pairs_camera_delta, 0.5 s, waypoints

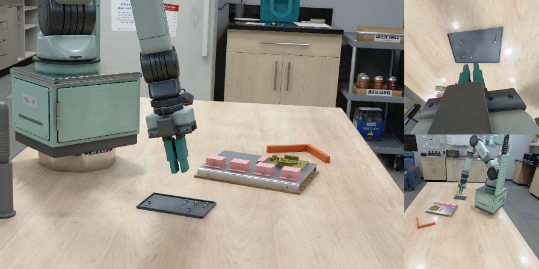R -49 69 1449, 18 97 19, -95 12 29, 11. Camera 502, 4 -97 -24

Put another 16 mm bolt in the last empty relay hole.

position x=-47 y=+13 z=-16 rotation rx=-30.6 ry=-0.1 rz=+24.3
